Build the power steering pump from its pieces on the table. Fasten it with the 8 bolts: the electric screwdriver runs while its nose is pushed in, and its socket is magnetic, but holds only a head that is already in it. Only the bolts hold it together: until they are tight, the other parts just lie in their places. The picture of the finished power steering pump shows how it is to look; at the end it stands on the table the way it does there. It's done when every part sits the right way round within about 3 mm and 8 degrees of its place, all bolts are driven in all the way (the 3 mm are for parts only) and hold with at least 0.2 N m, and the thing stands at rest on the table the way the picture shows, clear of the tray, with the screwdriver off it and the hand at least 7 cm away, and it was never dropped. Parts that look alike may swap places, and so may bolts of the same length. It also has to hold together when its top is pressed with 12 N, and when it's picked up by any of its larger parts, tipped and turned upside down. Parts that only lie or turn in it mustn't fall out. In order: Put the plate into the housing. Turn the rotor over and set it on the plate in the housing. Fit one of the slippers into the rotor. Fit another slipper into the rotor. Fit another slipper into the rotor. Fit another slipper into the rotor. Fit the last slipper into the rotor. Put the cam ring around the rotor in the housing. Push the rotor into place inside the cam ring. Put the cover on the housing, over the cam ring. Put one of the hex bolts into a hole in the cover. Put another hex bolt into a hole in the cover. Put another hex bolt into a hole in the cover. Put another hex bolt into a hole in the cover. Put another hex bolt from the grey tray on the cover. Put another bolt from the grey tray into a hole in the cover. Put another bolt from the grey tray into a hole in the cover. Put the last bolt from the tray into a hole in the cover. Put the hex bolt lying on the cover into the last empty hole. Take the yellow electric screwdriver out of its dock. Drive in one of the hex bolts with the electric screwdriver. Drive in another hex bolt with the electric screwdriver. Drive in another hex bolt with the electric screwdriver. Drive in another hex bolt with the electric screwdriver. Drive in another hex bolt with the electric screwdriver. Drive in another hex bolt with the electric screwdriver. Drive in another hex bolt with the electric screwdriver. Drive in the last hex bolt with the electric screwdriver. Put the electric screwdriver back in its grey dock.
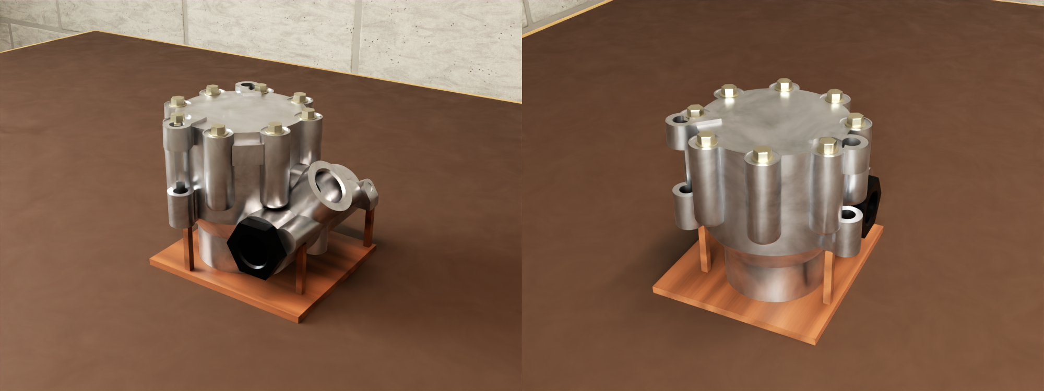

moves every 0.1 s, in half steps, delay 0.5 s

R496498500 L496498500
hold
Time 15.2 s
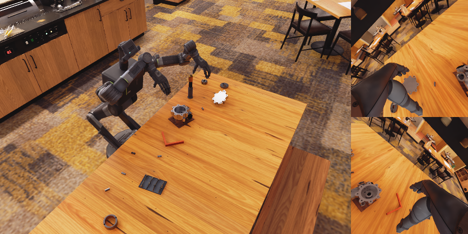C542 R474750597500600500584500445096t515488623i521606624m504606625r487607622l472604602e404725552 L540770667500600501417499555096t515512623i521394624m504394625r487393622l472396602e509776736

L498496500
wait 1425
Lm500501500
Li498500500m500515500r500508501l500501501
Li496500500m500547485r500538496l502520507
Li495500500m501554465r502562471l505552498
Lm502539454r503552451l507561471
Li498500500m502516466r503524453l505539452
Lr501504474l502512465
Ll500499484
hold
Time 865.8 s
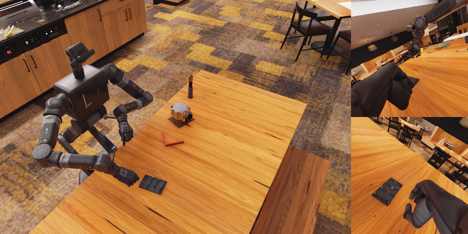C542 R438808463506597522597500474005t517533606i518561608m506544574r490540566l479539559e336758467 L414803527502584446454549574000t521456580i517452624m506456574r490460566l478461560e437803638

R543566518502502498500
R521558517e531526525
R509548514
R502530508
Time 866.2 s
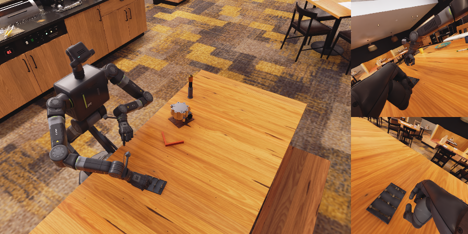C542 R454819465508596529596500474005t517533606i518561608m506544574r490540566l479539560e353766474 L414803527502584446454549574000t521456580i517452624m506456574r490460566l478461560e437803637

hold
R498500502
hold
hold
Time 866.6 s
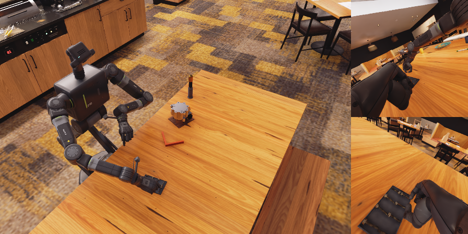C542 R462832468508595531596500473005t517533606i518561608m506544574r490540566l479539560e361771480 L414803527502584446454549574000t521456580i517452624m506456574r490460566l478461560e437803637

hold
hold
hold
hold
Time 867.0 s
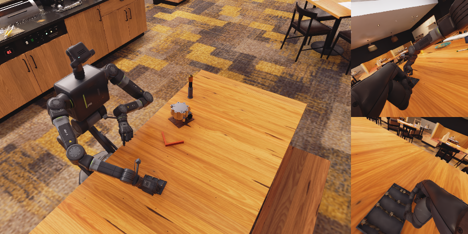C542 R462835469509595530596500473005t517533606i518561608m506544574r490540566l479539560e361772481 L414803527502584445454549574000t521456580i517452624m506456574r490460566l478461560e437803637

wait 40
R500500502
R500512502
R498522502
R498528504
R498526504
R498522504
R498514502
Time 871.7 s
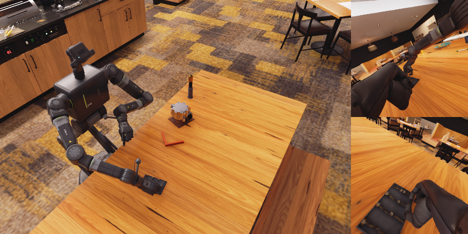C542 R462836469509595530596500473005t517533606i518561608m506544574r490540566l479539560e362773481 L414803527502584446454549574000t521456580i517452624m506456574r490460566l478461560e437803637

R498508502
hold
hold
hold
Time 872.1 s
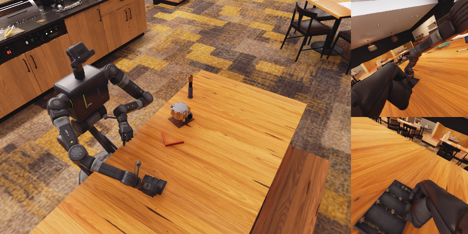C542 R462842469509595530596500473005t517533606i518561608m506544574r490540566l479539560e363776483 L414803527502584446454549574000t521456580i517452624m506456574r490460566l478461560e437803637

Rt500505500i501495500
R498500502
hold
R498502502i500496500
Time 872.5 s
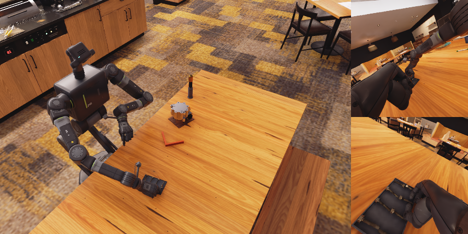C542 R462843469509595530596500472005t518533606i518561608m506544574r490540566l479539560e363776484 L414803527502584445454549574000t521456580i517452624m506456574r490460566l478461560e437803637

Ri500496500
Rt500501500i500498500
Rt500499499m500500499
Rt500501498i500498498m500500497r500500497l500500498
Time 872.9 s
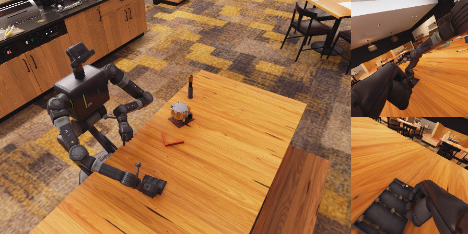C542 R462843469509595530596500472000t518537606i519556607m506544574r490540566l479539560e363776484 L414803527502584446454549574000t521456580i517452624m506456574r490460566l478461560e437803637

Rl500500497
Rt500503499i500497499m500500497r500500497
Rm500500497r500500497l500500497
Rm500500497
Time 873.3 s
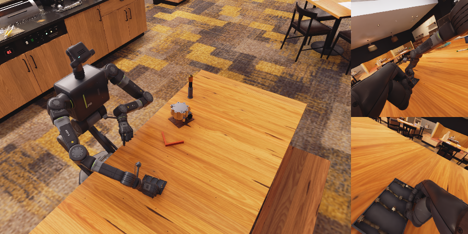C542 R462843469509595530596500472000t518537606i519554607m506544574r490540566l479539560e363776484 L414803527502584445454549574000t521456580i517452624m506456574r490460566l478461560e437803637

Rm500500497r500501497l500501498
Rm500500497
Rl500501499
Rr500501499l500501499
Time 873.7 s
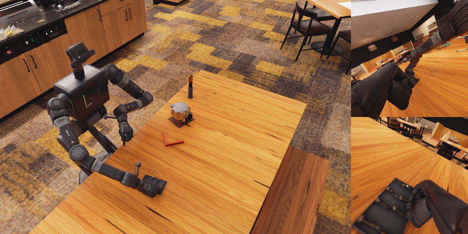C542 R462843469509595530596500472000t518537605i519553607m506544570r490540562l479539556e363776484 L414803527502584445454549574000t521456580i517452624m506456574r490460566l478461560e437803637

Rm500500499
hold
hold
hold
hold
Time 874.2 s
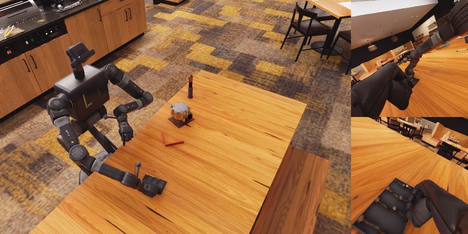C542 R462843469509595530596500472000t518537605i519553607m507544566r490542559l479541553e363776484 L414803527502584445454549574000t521456580i517452624m506456574r490460566l478461560e437803637

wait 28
Lt500500501
Lt500501516i499487504
Lt497516537i497465505
Lt495544540i498452500
Lt496549525i500458496l501500500
Lt498538506
Lt499518498
hold
hold
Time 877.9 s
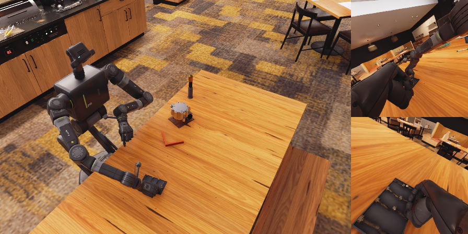C542 R462843469509595530596500472000t518537605i519553607m507544566r490542559l479541553e363776484 L414803527502584445454549574007t519464609i515428629m506456574r490460566l478461560e437803637

hold
hold
hold
hold
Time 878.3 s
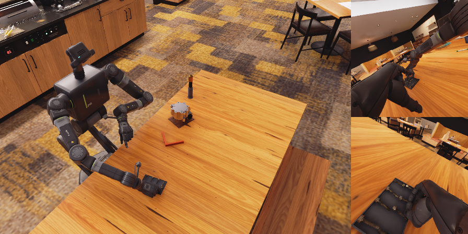C542 R462843469509595530596500472000t518537605i519553607m507544566r490542559l479541553e363776484 L414803527502584445454549574069t515511624i516396624m506456574r490460566l478461560e437803637

hold
hold
hold
hold
hold
hold
Rt501503500
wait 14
L500492502
R498498502 L500470502
R498494502 L504448500502500496500
R498486502 L522444495509500486500
R500476502i500496498r500500499 L540452492515498477500t500492501i499503501
R502468502t500504498i501495498m500500499l500500499 L556466491519496469500t500487501i499509501
R500462500m500501498r500501498l500501498 L562472491522496465500t500486500i499512501e539442470
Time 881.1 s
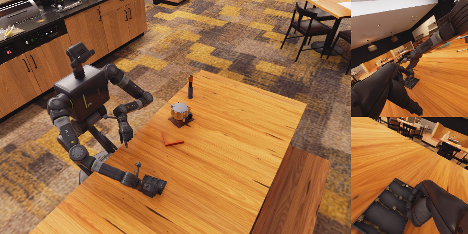C542 R462843469509595530596500472000t518538606i519553607m507544566r490542559l479541553e363776484 L414803527502584446454549574071t515512623i516396624m506456574r490460566l479461560e437802637

R500452502 L564474493522494465500t500488494i500511496
R498446506502502500500r500501498 L564468495522492465500t500488488i500510491
R493450524510506500500m500500499e481474477 L564466497520492467500t501489484i501511484
R486456541518512503500 L566470495519492469500t501491488i501511486
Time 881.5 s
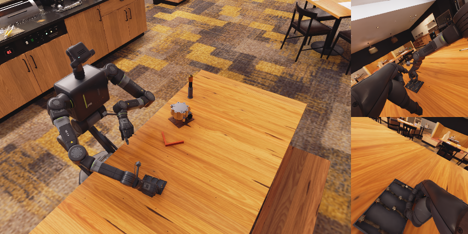C542 R462840469509595530596500472000t518538606i519554608m507544565r490542558l479541553e362775482 L420793526512587451458549577065t515507624i515398625m506456574r490460566l479461560e444795629

R481456563526516505500 L562494491515492477500t501489494i501510492
R481452575530520505500 L555520487509494484500t501490498i502510498e508486500
R478446583534522506500 L543538488t501489499i501511499
R474444587536522508500 L530536493500500496500i501505500
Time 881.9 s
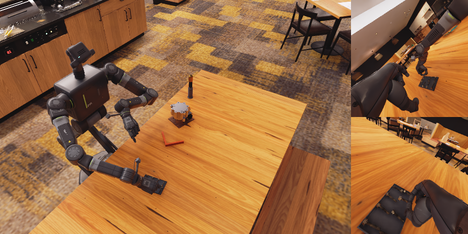C542 R462832470509595531596500472000t518538606i519553608m507545564r490543556l478542551e359770479 L434788524534587465466546582038t515489616i515416619m506456574r490460566l479461560e450784624

R474444589536522508500 L514522497i500505500
R476444589536522508500 Lt499505499i500503499r500500499l500500499
R476444589536522508500 Lt500499498i502510496m500500497r500500497l500500498
R476444587536522506500 Lt501490496i503515493l501500497
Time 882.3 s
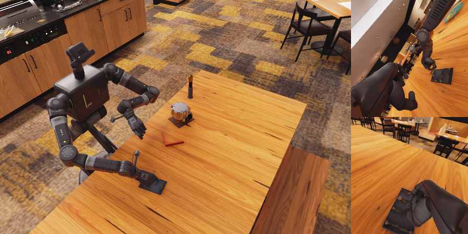C542 R459823482511588546592508461000t518538606i519553608m507545563r490543556l478542551e352766474 L446789522548584475469543585018t517476607i517430608m506456574r490460566l479461560e452780623

R476448581532520505500e484486491 Lt502485494i503515492m500500497r500500497l501499497
R479456571528518505500 Lt501489496i501507497m500500497r500500497
R483464557524514505500 Lt499506503i497487507m500500502r500500502l500500502
R488472543518510503500 Lt499508504m500501503r500499503l500500502
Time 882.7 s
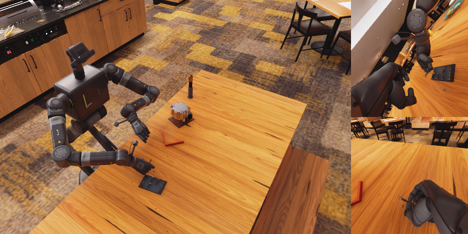C542 R454812500516576563584523452000t518538606i519553608m507545563r490543556l478542551e346764471 L449793521549584475469543585012t517473606i518436607m506456574r490460566l478461559e452781624

R493484526510504502500 Lr500499503
R496492510504502500500 Lt500503502m500500502r500500502l500500501
hold
Lm500499501
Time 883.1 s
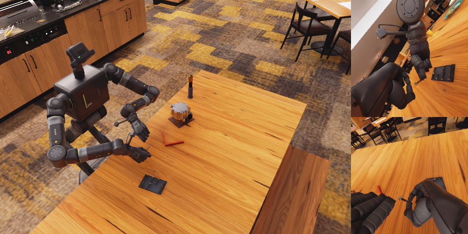C542 R450802515522562575576537447000t518538606i519553608m507545563r490543556l478542551e343762469 L449793521548584475469543585000t518462602i520449602m506456570r490460562l479460556e452781624

hold
hold
hold
hold
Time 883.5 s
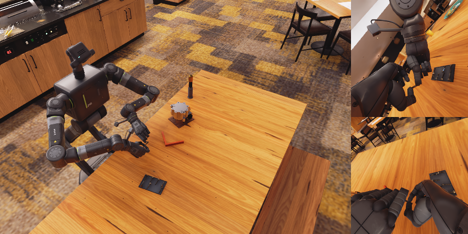C542 R449799519525557578574541447000t518538606i519553608m507545563r490543556l478542551e343762469 L449793521548584475469543585008t517470606i518437608m506457574r490460566l478460559e452781624

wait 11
Ri501495497
hold
hold
hold
hold
hold
hold
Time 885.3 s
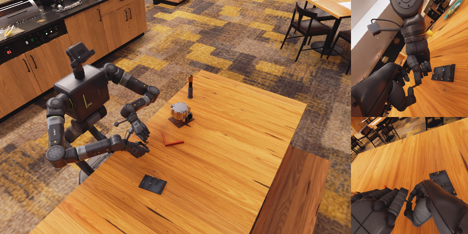C542 R449799519525557578574541447000t518538606i519553608m507545563r490543556l478542551e343762469 L449793521548584475469543585008t517470607i518436608m506456574r490460566l478461559e452781624

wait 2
L504504502500500502500
L508512502498498504500
L512518501
L510516498
L508512496498500502500
L504512498
L502506500
L500502502
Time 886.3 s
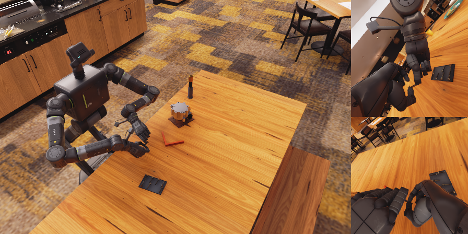C542 R449799519525557578574541447000t518538606i519553608m507545563r490543556l478542551e343762469 L450794521547584475468543584008t517470607i518436608m506456574r490460566l478461559e451782625

L500498502
Lt500496500i500504500
Lt501495500i501505500
Lt500496500i501505500
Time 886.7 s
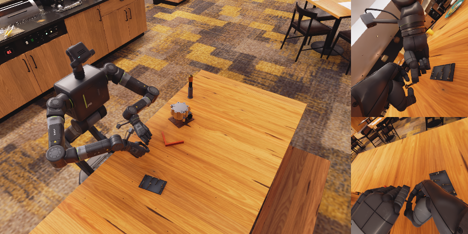C542 R449799519525557578574541447000t518538606i519553608m507545563r490543556l478542551e343762469 L452797520546585474467544584008t517470607i518436608m506456574r490460566l478461559e451784626

Lt500498500i501505500
Lt500499500i501505500
Lt500499500i500505500
Rt500504498 Lt500498500i500505500
Lt500497500i500500499
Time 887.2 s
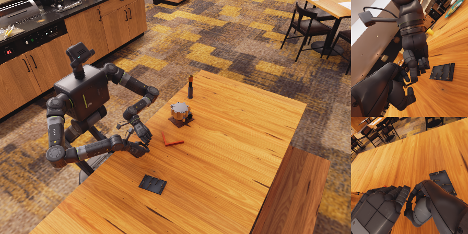C542 R449799519525557578574541447000t518538606i519553608m507545563r490543556l478542551e343762469 L452798520546585474467544584003t518466607i518440608m506456574r490460566l478461559e451784626

Lt500500499i500502498
Lt500498498i501504497m500500498r500500498l501500499
Lt500497497i501506497m500500497r500500497l501500497
Lm500500497r500500497
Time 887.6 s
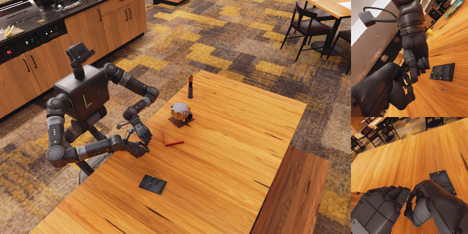C542 R449799519524557578574541447000t518538606i519553608m507545563r490543556l478542551e343762469 L452798520546585474467544584000t518464607i519445609m506456574r490460566l478461559e451784626

R500498502 Li501505498m500500497r500500497l501500498
Lm500500497r500500497l500500498
Lm500500497r500500497l500500498
Lt501496499m500500497r500500497l500500498
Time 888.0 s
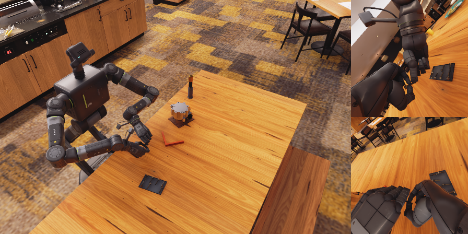C542 R449799519525557578574541447000t518537606i519553608m507545563r490543556l478542551e343762469 L452798520546585474467544584000t518463606i519447608m506456573r490460565l479461558e451784626

Lm500500497r500499497l500499498
Lm500500497l500499498
Lm500500497r500499498l500499498
Lr500499498
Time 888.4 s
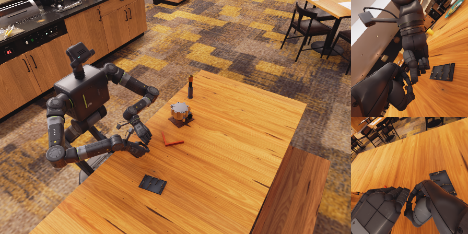C542 R449799519524557578574541447000t518537606i519553608m507545563r490543556l478542551e343762469 L452798520546585474467544584000t518463606i519448608m507456569r490460561l479460555e451784626

Lm500499498l500499499
Lr499499499
Lr499499499
Lr500498499
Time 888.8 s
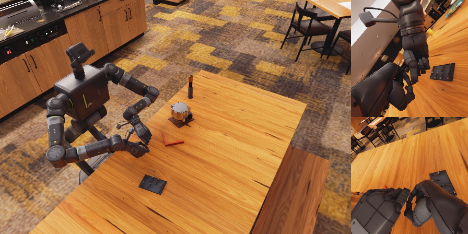C542 R449799519525557578574541447000t518537606i519553608m507545563r490543556l478542551e343762469 L452798520546585474467544584000t518463606i519447608m507456565r490459558l479459552e451784626

hold
hold
hold
hold
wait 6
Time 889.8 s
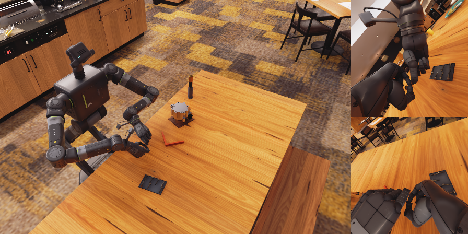C542 R449799519525557578574541447000t518537606i519553608m507545563r490543556l478542551e343762469 L452798520546585474467544584000t518463606i519447608m507455563r490457556l478458551e451784626

hold
hold
hold
hold
hold
hold
hold
hold
hold
hold
hold
Lt500496498
hold
hold
hold
hold
hold
hold
hold
hold
hold
hold
hold
hold
hold
hold
hold
Lt501496498
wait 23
Rt500502499i500498499
Rt499500500i500499500
Rt500499500i500501500
Rt500498500i500502500
Rt501497500i500503500
Rt500495500i499507500m500499503r500499502l500499501
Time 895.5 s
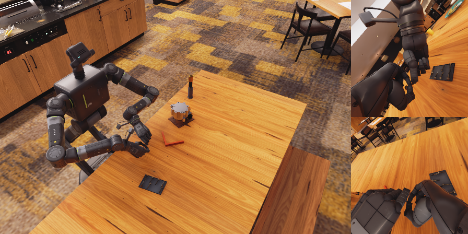C542 R449799519525557578574541447000t518537606i519553608m507545563r490543556l478542551e343762469 L452798520546585474467544584000t518463606i519447608m507455563r490457556l478458551e451784626

Rt500494501i499509500m500499507r500500504l500500503
Rt500497500m500498507r500499503l500498505
Rm500500506r500498506l500499503
Rm500500504r500498505l501498504
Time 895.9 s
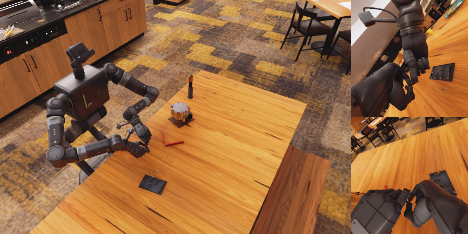C542 R449799519525557578574541447000t518535606i519555608m507545563r490543556l478542551e343762469 L452798520546585474467544584000t518463606i519448608m507455563r490457556l478458551e451784626

Rm500501503r500499505
Rr500500502l501499503
R498496502r500500502l500500502
R498494498m500500501r500500501
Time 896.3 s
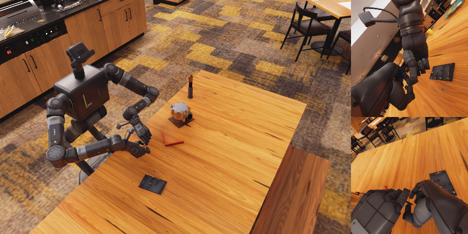C542 R449799519525557578574541447008t518531607i518564608m507543571r490541561l478540556e343762469 L452798520546585474467544584000t518463606i519448608m507455563r490457556l478458551e451784626

R496490490
R493484480
R489476469 L496494504
R486466459 L492486506
R478464455496498500500 L499482516502498498500
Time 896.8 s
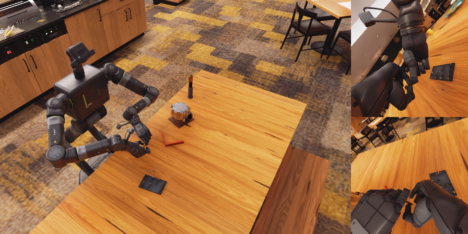C542 R449799519524557578574541447008t518531606i518564608m507544574r490540566l479539559e343762469 L452798520546585474467544584000t518463606i519448608m507455563r490457556l478458551e451784626

R466468456488492501500 L519488533506494496500
R456474458480488501500 L542498552510490496500e516482535
R446472453474484501500 L557500567514488495500
R438468449470482501500e446466490 L565498575516486495500
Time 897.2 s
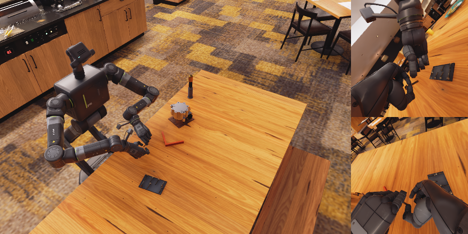C542 R447796514525557578574541447008t518531606i518564608m507544574r490540566l479539560e340760468 L452797520546585474467544584000t518463606i519448608m507455563r490457556l478458551e451783626

R433464443468482499500 L564496579516484495500
R429462441466480498500 L564496581516482495500
R427464439468480501500 L562498583518482495500
R429462441468480501500 L562498583518484495500
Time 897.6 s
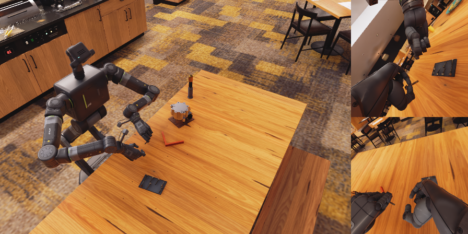C542 R440791505521564574577536447008t518531606i518564608m507544574r490540566l479539560e332756466 L456796527549585480465540584000t518463606i519448608m507455563r490457556l478458551e453780632

R429464441468482501500 L560498585516484495500e509474556
R427462441466480500500 L560500589516484495500
R427462441466480502500 L558498589516482495500
R427462441466480500500 L558498591516482497500
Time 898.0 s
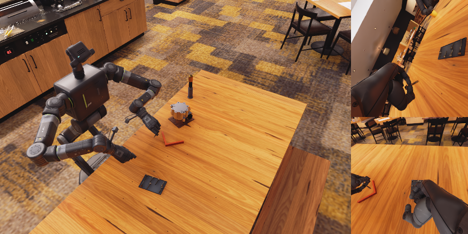C542 R427785493513579560584524451008t518531606i518564608m507544574r490540566l479539560e320750464 L469796543554584495457532584000t518463606i519448608m507455563r490457556l478458551e455776643

R429466441468482501500 L554498591516482497500
R427468443468480501500 L552500596516482497500e493474560
R428466445468480501500 L548500598516484497500
R432470445468482501500 L547498600516482499500
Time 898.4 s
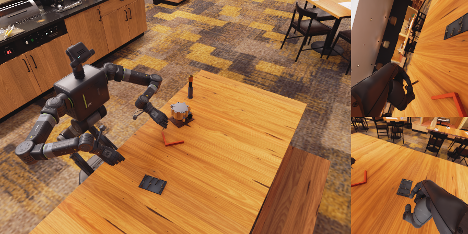C542 R412779480506591542589514458008t518531606i518564608m507544574r490540566l479539560e308746465 L481796560556582511449524582000t518463606i519448608m507455563r490457556l478458551e456772654

R442472449472484501500 L546496598514482499500
R452476458478486501500 L546496596514482499500
R460480466482490501500 L546498596514482499500
R471486479486494501500 L542500596514482499500
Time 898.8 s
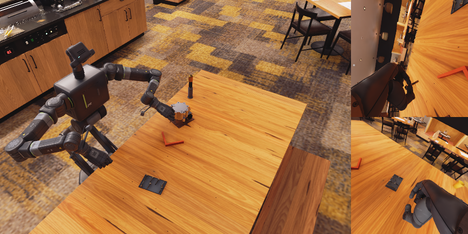C542 R398773467502598522594505467008t518531606i518564608m507544574r490540566l479539560e297744468 L492796579556579526439517578000t518463606i519448608m507455563r490457556l478458551e455767666

L536502598514482499500e482474547
R498496500498498500500 L533502602514480501500
L533500604514480501500
L532500598514482501500
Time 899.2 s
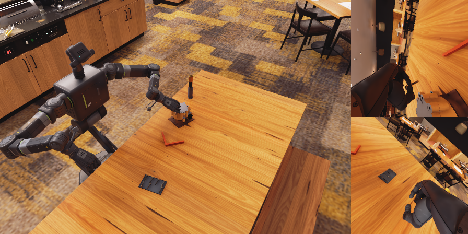C542 R387768457501600504597500477008t518531606i518564608m507544574r490540566l479539560e289743470 L501795598553575540431510571000t518463606i519448608m507455563r490457556l478458551e451763676

L526506587512484501500
L519516565508488500500
L510530535504494500500
L503530512
